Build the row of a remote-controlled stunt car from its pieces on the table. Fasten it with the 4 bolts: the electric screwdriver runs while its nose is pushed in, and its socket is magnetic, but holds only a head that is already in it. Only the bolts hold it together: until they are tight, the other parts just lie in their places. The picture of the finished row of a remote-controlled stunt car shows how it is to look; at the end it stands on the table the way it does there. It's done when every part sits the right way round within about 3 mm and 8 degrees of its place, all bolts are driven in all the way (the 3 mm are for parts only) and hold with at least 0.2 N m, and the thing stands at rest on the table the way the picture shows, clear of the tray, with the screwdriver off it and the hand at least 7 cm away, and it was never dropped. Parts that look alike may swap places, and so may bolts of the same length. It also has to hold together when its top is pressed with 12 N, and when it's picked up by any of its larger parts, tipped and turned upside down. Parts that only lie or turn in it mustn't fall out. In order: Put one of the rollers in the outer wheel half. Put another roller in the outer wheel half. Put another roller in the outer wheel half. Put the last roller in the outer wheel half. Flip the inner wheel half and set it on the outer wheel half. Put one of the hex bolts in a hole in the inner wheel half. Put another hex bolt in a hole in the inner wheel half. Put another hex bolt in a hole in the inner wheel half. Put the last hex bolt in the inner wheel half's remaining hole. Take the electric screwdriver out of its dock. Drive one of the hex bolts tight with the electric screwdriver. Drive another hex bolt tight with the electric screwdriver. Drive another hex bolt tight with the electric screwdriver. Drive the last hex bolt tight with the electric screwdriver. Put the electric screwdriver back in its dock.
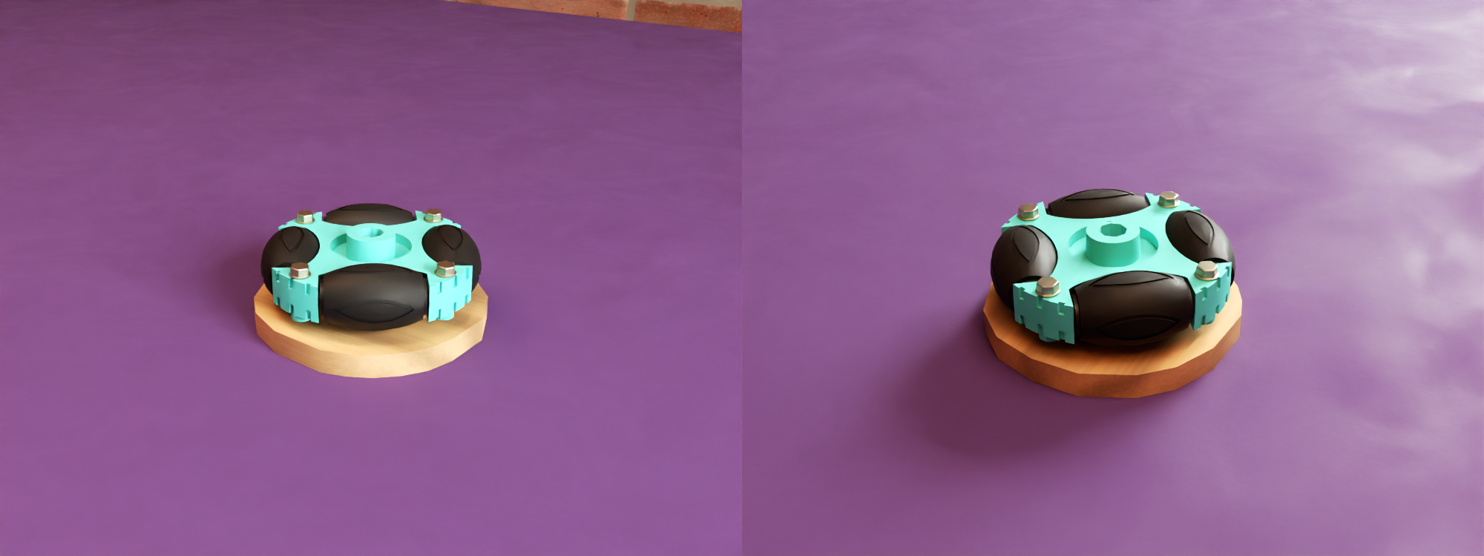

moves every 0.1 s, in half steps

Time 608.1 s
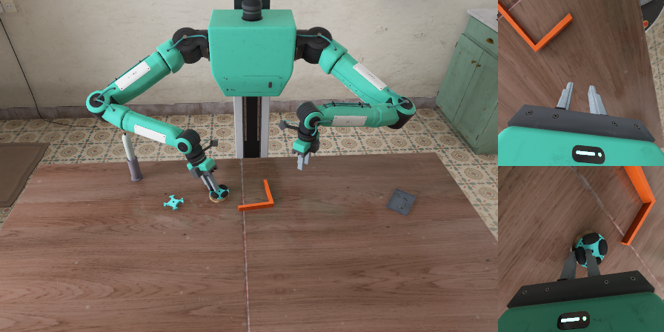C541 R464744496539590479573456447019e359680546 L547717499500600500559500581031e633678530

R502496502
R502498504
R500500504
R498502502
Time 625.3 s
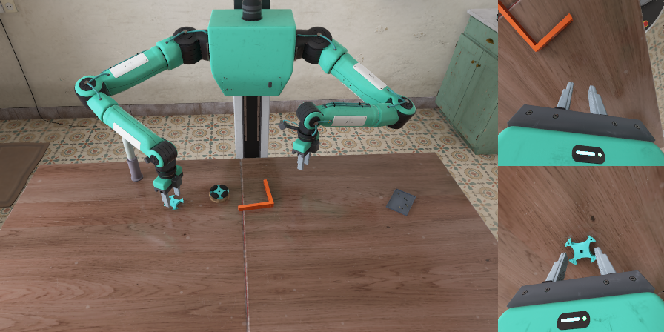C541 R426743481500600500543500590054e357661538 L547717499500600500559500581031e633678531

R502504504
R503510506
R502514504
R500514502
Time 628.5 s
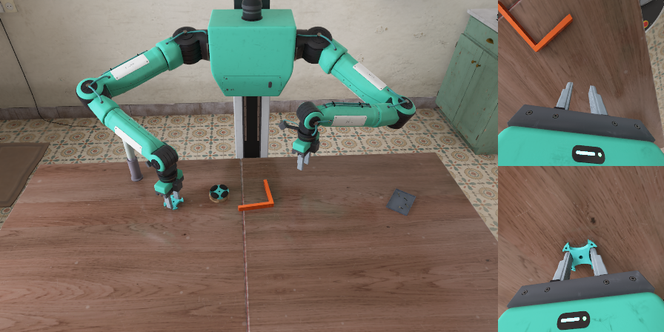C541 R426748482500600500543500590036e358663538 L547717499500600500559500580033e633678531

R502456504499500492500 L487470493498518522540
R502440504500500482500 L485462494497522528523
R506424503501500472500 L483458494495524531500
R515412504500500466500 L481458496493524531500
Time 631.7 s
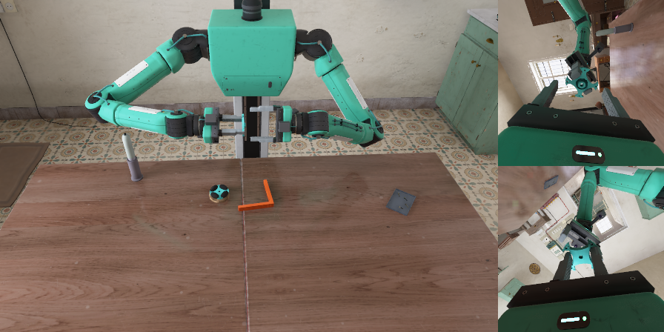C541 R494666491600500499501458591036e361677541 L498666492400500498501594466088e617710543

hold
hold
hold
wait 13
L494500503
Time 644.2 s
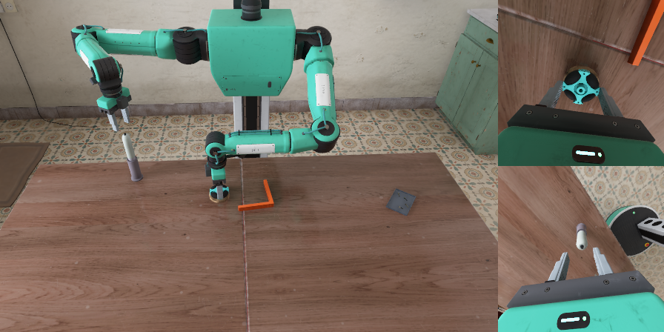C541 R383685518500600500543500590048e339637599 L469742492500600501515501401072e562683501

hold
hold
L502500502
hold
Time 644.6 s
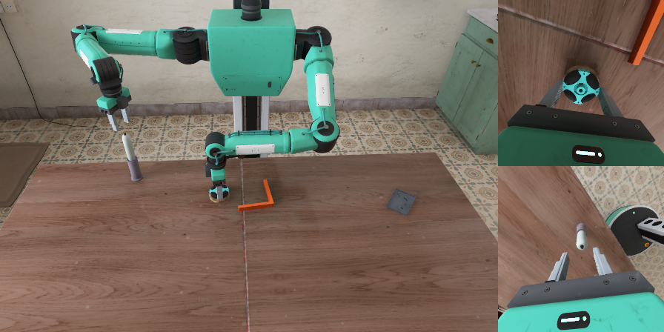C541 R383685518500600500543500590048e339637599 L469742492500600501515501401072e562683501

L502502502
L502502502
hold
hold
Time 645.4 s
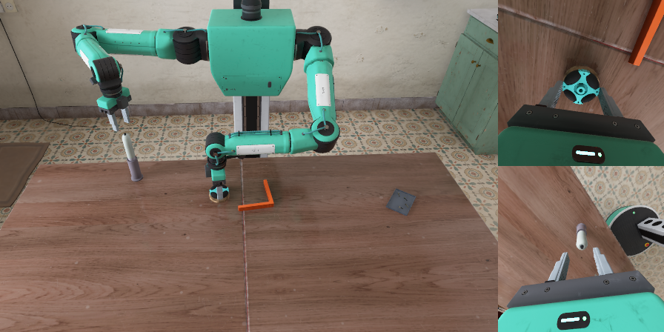C541 R383685518500600500543500590048e339637599 L469742492499600501515501401072e562683501

hold
hold
hold
hold
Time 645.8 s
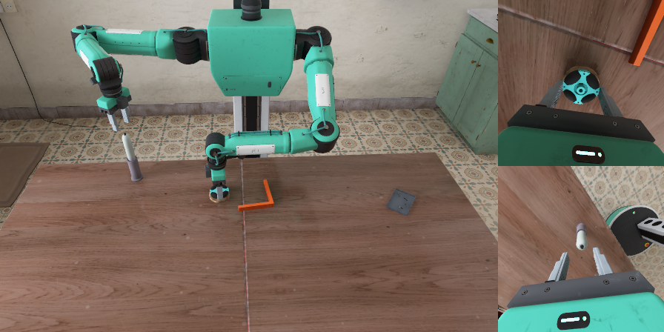C541 R383685518500600500543500590048e339637599 L469742492500600501515501401072e562683501

hold
hold
hold
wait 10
L502500502500500500514
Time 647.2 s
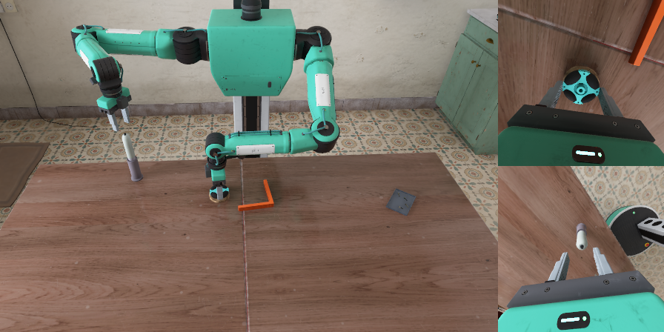C541 R383685518500600500543500590048e339637599 L469742492500600501515501401072e562683501

hold
hold
hold
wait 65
L500494502
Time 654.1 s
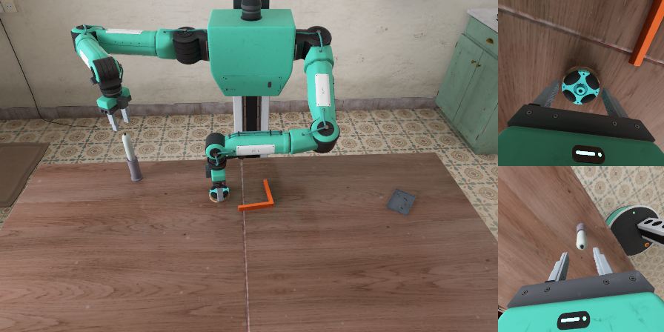C541 R383685518500600500543500590048e339637599 L469743492500600501515501401086e562683501

L500482502
L504472502498502500500
L512468501494510497500
L526470499487520495500
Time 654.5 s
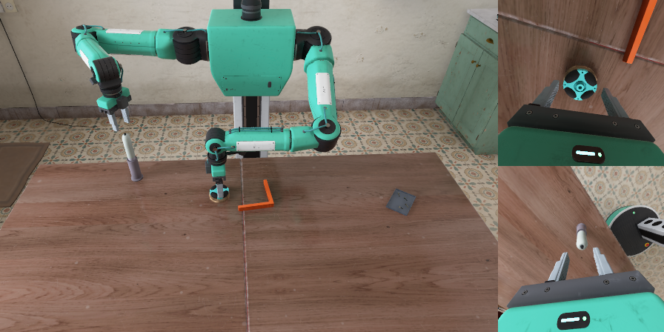C541 R383685518500600500543500590048e339637599 L470738492501600499512499401086e562681500

L548468499483528492500
L572468500481530490460e555458486
L589472500483528490460
L597480499485526492460
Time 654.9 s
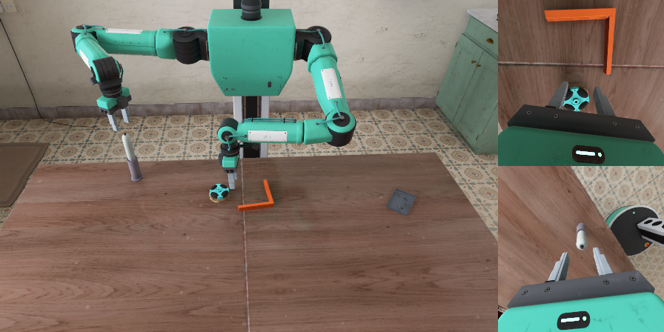C541 R383685518500600500543500590048e339637599 L485732492505599484489485402044e573673498

L600484497487524491468
L602486495489520491500
L606488494489518489500
L606490494491518489500e589466518
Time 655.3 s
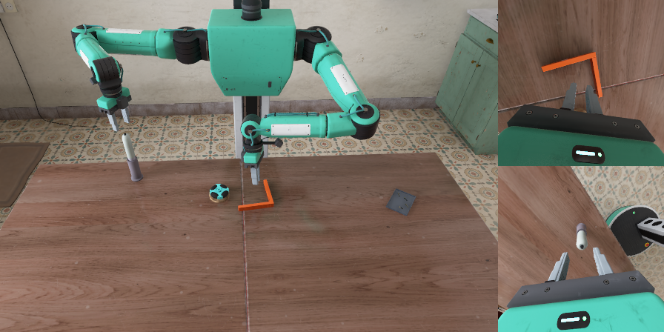C541 R383685518500600500543500590048e339637599 L507729491509596474473477406019e592667500

L604490494491518491500
L604492496491516491500
L602492499491516491500
L604494496491516491500
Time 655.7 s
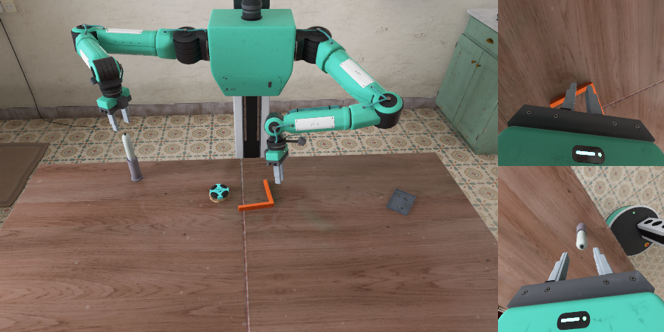C541 R383685518500600500543500590048e339637599 L528728489511594467460474412019e612661506

L604494495491514491500e586468549
L602496497493514491500
L602498497493514489500
L602500495493514489500
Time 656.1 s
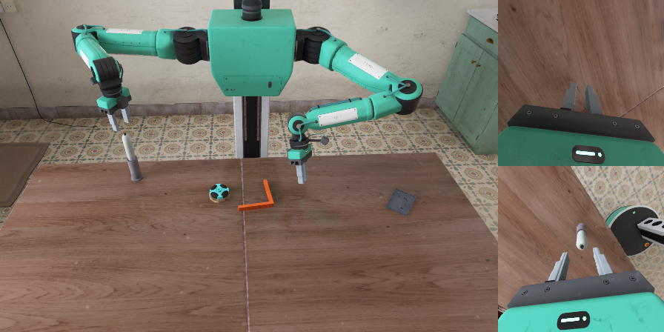C541 R383685518500600500543500590048e339637599 L549727488513591461449472418019e630655518

L604502495493514489500
L602502495493514491500
L602502497491512491500e568476583
L606502498491512489500
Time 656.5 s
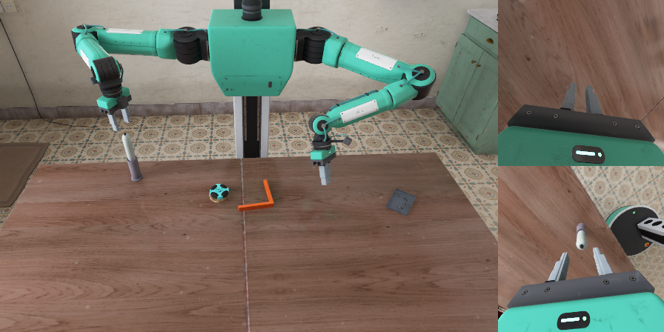C541 R383685518500600500543500590048e339637599 L571728487515587454440471425019e645651535

L606502498493514489500
L606504498493514489500
L602506497493514489500
L600506499491514487500
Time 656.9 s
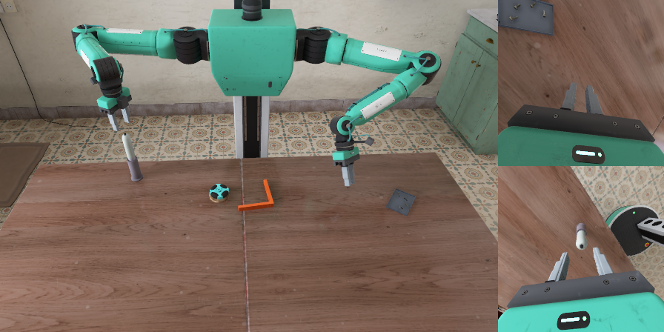C541 R383685518500600500543500590048e339637599 L593729486517584448430473434019e656647555

L605506500491514487500
L605506502492514487500
L603506503492514485500
L601508503490514483500
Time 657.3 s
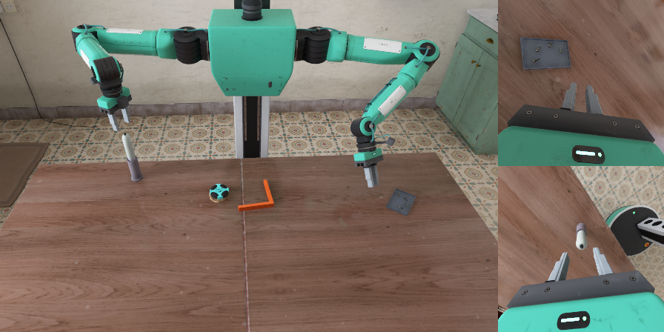C541 R383685518500600500543500590048e339637599 L614731486520578441421477443019e662645575

L597510499490516483500
L596514497490516481500
L594520496490518479500
L592524494487520475500
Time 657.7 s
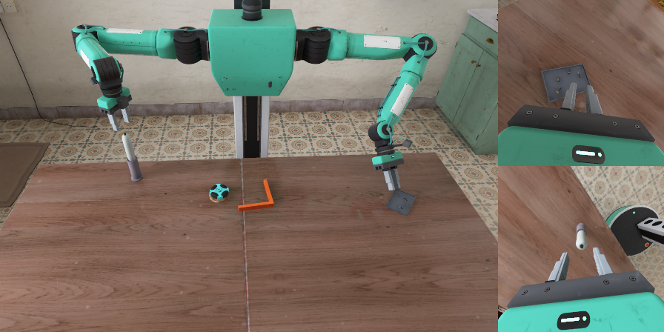C541 R383685518500600500543500590048e339637599 L634735485523571433412486455019e663644586

L580530495487520471500
L560534497489518473500
L534532498492514479500
L512522501494508487500
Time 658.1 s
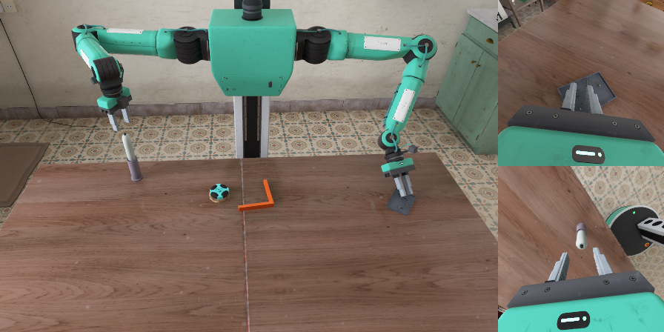C541 R383685518500600500543500590048e339637599 L645742484525561425406498467019e663644586

L502510502
hold
L500498500
hold
hold
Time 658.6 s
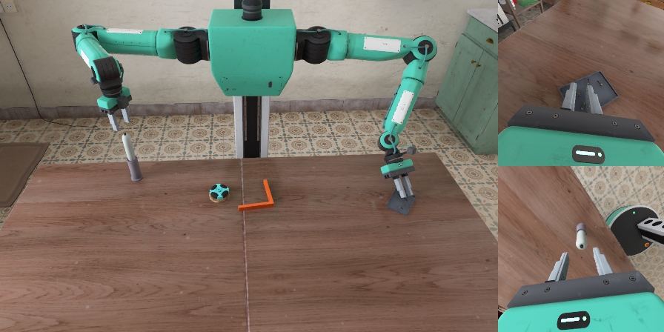C541 R383685518500600500543500590048e339637599 L645742484526561425406500467019e663645585

L500498502
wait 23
L500500502
L500504504498498500500
L500506504500496500500
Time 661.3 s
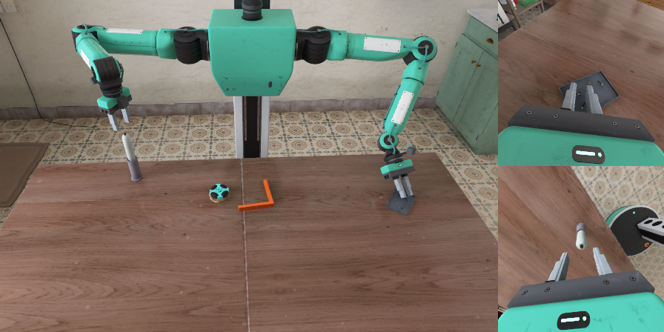C541 R383685518500600500543500590048e339637599 L646743484527560425406499466019e663645585

L500508504500496500500
L500508502
L502508504
L502506502
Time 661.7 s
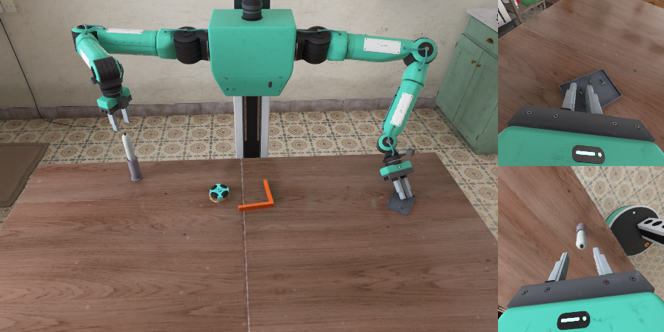C541 R383685518500600500543500590048e339637599 L646745484528560425406499465019e663646583

L500504502
hold
hold
L500500502500500500481
hold
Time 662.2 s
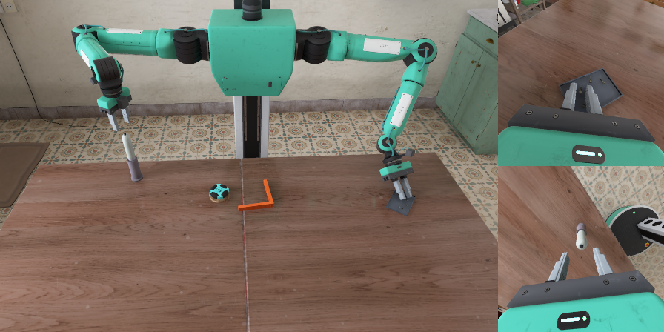C541 R383685518500600500543500590048e339637599 L646745484528560425406500465012e663646583

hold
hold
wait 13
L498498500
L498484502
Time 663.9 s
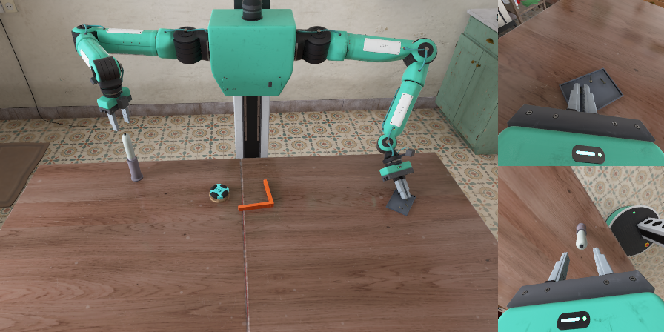C541 R383685518500600500543500590048e339637599 L646745484528560425406500465006e663646583

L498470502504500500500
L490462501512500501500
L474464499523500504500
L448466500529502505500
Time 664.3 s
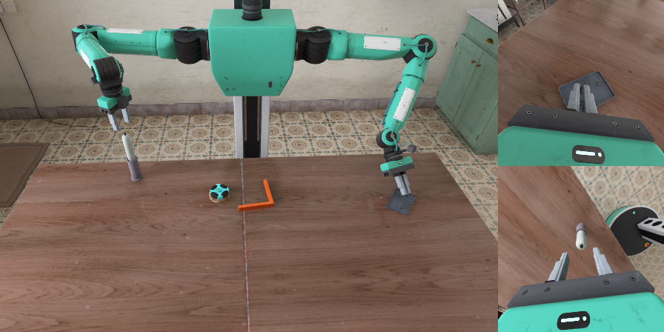C541 R383684518500600500543500590048e339637599 L643739484527567431406502465007e663644586

L424466504529502507500
L408470504529502505500
L402478503527502505500
L398484501525502505500e490504427
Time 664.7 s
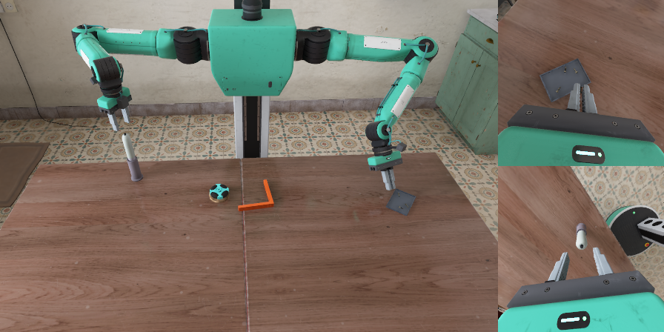C541 R383685518500600500543500590048e339637599 L626733485523580445406505467006e663645580

L395484500523502506500
L395482500521502504500
L396484504519502504500e476506410
L396484502517502504500
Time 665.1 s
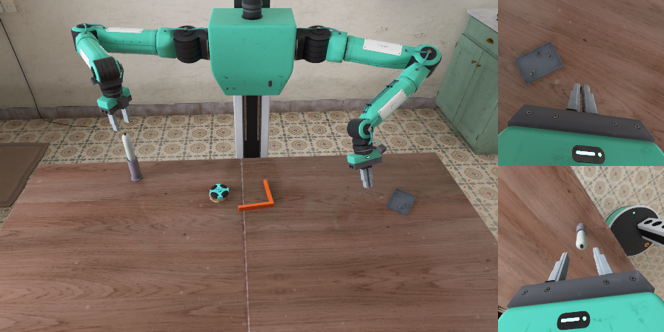C541 R383685518500600501543500590048e339637599 L606730485520588457405507469006e659646563

L397486499517500504500
L393488500519500504500
L391492500517502504500
L396496502517502504500e443502402
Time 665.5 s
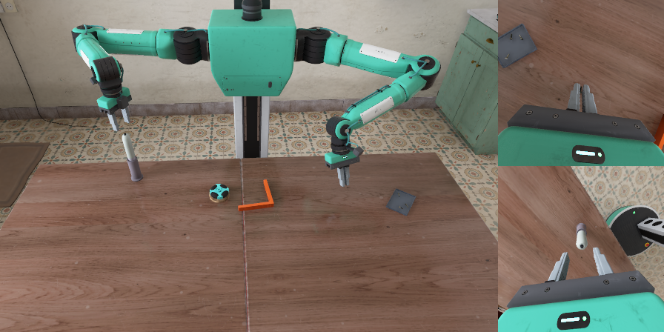C541 R383685518500600500543500590048e339637599 L582728485517594469405508471006e650647542

L398496501517502504500
L398494503515502504500
L398492505515502504500
L400490505515502504500
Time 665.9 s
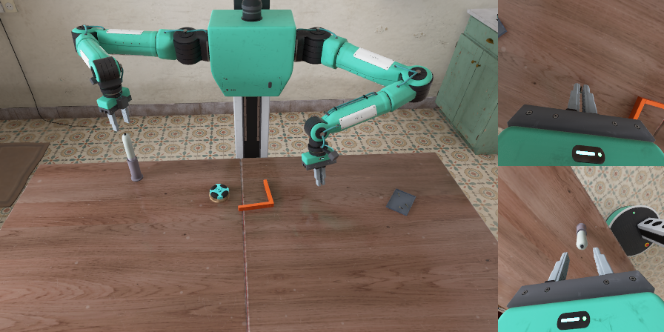C541 R383685518500600500543500590048e339638599 L560727485515597480404509474006e637648524

L400490503517502504500
L400496503515502506500e422506434
Re500496500 L400500505515500506500
L398500503515500506500
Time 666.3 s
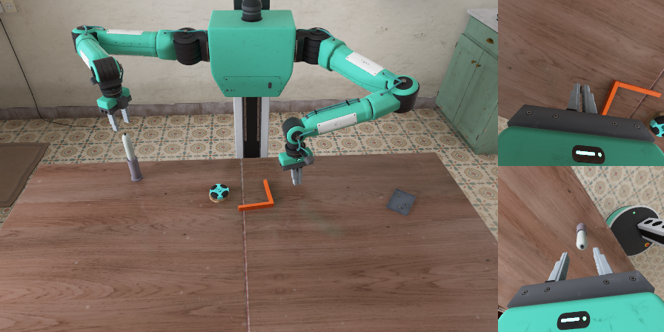C541 R383685518500600500543500590048e339637599 L538726485511599491403509475006e621650510

L398500501517502504500
L395502498517502506500
L399500495517502506500
L399504497517502506500
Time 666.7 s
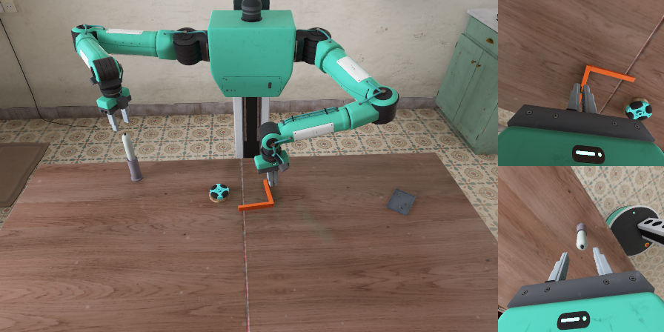C541 R383685518500600500543500590048e339637599 L516727485508600503403508478006e602654500

L401506499517502506500
L399508499517502508500e407522478
Re500502498 L397506499519502508500
L396508502521502508500e404526486
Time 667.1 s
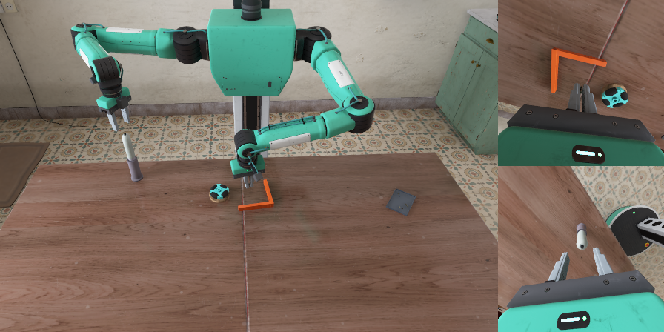C541 R383685518500600500543500590048e339636599 L495728484504599517402507480006e582659495

L400514505523502510500
L407516500525504511500
L419526499528504513500
L441528498526502513500
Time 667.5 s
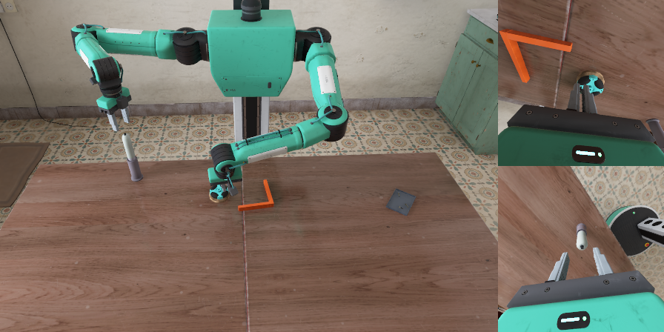C541 R383685518500600500543500590048e339636599 L475732484498593536401504484006e563667495

L468530500523502511500
L488526501515500506500
L500520502
L502508502
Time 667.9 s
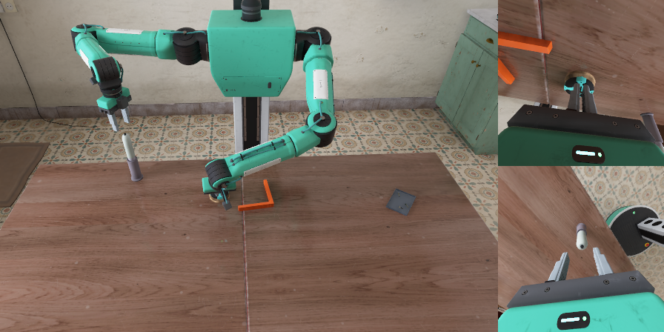C541 R383685518500600500543500590048e339636599 L470738484493588546401501484006e557673497

Le494494501
Re500506498
Le494496501
Re500510498
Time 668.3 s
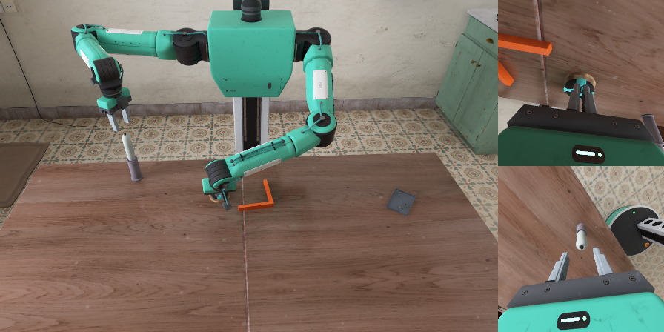C541 R383685518500600501543500590048e339636599 L470738484493589546401501484006e557673497

L502496502e494494501
Re500512498
Le492492501
Re500514496
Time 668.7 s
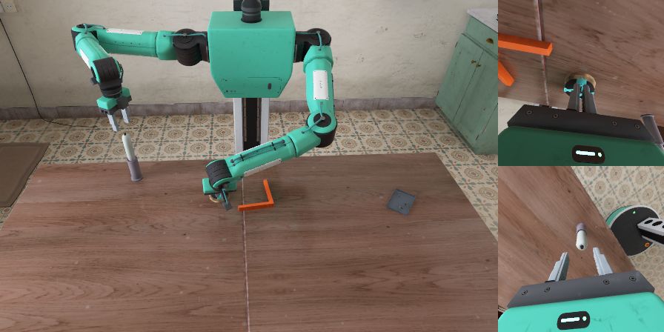C541 R383685518500600501543500590048e339636600 L470739484493589546401501484006e558673497

Le492492503
Re500516496
Le492492503
Re500514496
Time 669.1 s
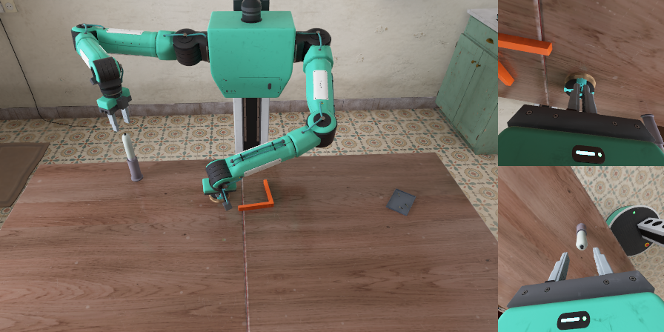C541 R383685518500600501543500590048e339636599 L470739484493588546401501484006e558673497

Le492492503
Re500516496
Le492492503
Re500516496
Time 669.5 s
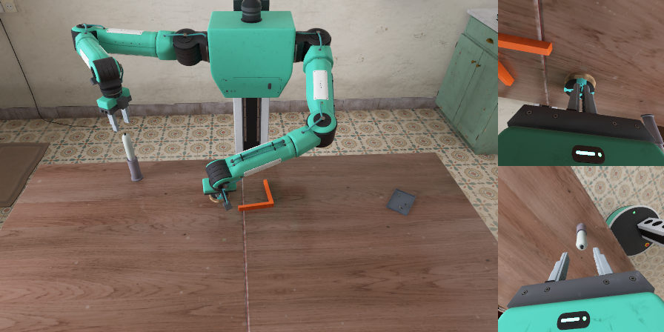C541 R383685518500600501543500590048e339636599 L470739484493588546401501484006e558673497

Le492492503
Re500516496
Le492492503
Re500514496
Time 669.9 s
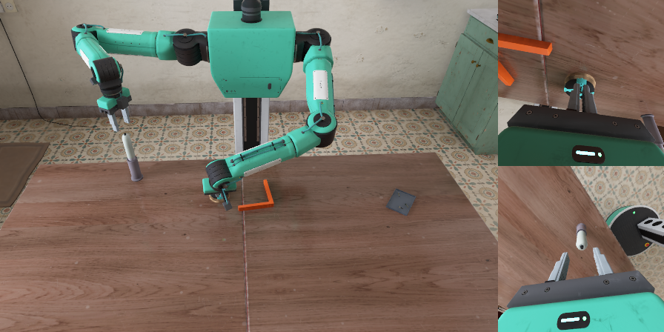C541 R383685518500600501543500590048e339636599 L470739484493588546401501484006e558673497

Le492492503
Re500516498
Le492492503
Re500516496
